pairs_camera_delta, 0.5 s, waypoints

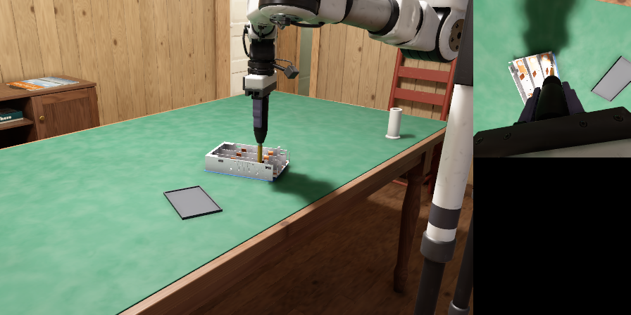R 62 -96 1126, 0 93 36, -38 33 -87, 36. Base. Camera 1224, 0 -94 -35

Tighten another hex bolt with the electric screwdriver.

position x=+0 y=+6 z=+1 rotation rx=-0.4 ry=+0.0 rz=-0.1 grip=-36 | base forward=+0 left=+0 turn_left=+0.0
